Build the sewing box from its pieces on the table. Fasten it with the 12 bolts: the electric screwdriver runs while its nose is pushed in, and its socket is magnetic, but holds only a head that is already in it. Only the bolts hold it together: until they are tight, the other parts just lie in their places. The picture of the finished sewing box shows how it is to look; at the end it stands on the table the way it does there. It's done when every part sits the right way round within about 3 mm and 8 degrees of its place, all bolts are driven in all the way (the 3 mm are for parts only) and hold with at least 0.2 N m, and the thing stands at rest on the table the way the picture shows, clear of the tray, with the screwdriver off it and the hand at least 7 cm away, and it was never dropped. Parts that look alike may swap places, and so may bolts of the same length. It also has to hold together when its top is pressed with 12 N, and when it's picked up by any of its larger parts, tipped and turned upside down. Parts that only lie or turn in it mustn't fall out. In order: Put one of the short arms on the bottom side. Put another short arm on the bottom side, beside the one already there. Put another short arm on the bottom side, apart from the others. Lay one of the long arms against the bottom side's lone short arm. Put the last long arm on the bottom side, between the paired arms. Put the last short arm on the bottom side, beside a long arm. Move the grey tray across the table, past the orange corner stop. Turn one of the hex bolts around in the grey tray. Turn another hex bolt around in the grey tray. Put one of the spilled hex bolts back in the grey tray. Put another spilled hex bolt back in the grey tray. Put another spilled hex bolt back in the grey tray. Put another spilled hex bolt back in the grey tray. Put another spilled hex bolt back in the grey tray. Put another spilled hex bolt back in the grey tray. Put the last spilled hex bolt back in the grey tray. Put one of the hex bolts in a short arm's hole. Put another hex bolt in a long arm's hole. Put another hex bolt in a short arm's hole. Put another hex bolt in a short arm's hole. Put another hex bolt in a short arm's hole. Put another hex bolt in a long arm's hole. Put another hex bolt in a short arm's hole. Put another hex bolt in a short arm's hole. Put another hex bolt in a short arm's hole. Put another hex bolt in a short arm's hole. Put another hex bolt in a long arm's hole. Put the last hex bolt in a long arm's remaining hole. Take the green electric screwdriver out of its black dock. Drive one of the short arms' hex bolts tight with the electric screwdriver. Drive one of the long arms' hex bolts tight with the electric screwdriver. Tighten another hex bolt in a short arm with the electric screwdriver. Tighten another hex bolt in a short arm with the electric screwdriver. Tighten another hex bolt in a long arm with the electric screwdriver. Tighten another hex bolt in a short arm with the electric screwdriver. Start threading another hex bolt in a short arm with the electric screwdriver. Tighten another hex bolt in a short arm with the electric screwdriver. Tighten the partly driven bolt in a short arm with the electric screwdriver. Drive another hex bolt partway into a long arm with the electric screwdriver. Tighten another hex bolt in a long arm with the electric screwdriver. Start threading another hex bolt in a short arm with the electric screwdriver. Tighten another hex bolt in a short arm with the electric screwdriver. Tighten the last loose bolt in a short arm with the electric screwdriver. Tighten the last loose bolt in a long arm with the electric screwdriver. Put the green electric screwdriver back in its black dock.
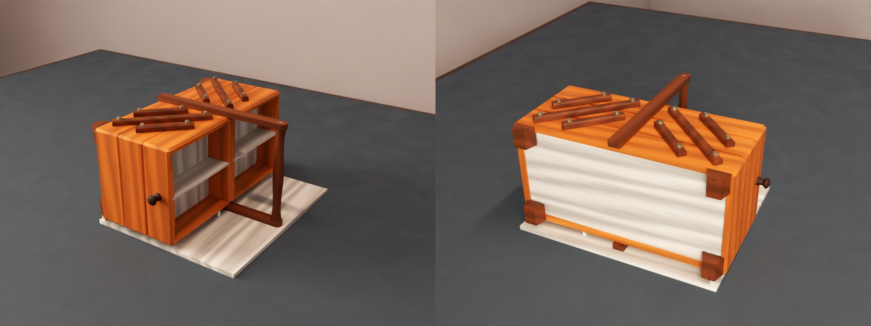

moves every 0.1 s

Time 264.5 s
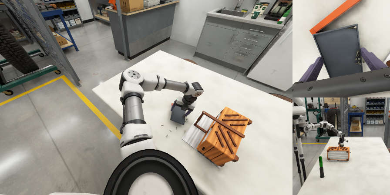C549 R558665361484599500594515469096e486577339 E505549

R495487500500500490500
R495488499500500490500e473503493
R495490499499500490500
R494491499499500492500
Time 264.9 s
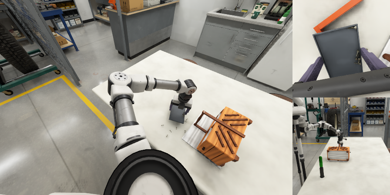C549 R556661361497600500595503469096e474577336 E505549

R493493500
R490496498
R484497497
R475497496
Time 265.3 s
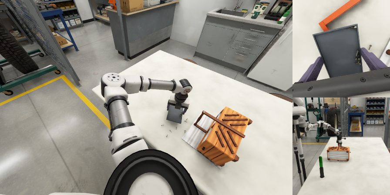C549 R551660360501600500595499469096e468577334 E505549

R469497495
R464498494
R462498493
R460499492
